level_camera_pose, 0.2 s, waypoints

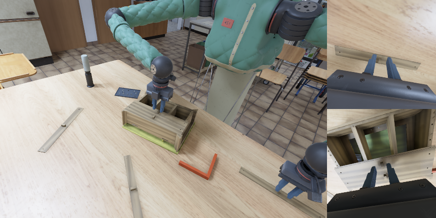R 21 491 612, 0 100 0, 88 0 -47, 30. L 497 569 278, -1 100 0, -79 0 61, 30. Base. Camera 621, 6 63 78, 100 -9 0
R505623403500600500588500453030 L624642319499600500421500561030 B500500500

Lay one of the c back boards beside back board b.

R499617402500600501588500453030 L626646323499600500421500561030 B499500500
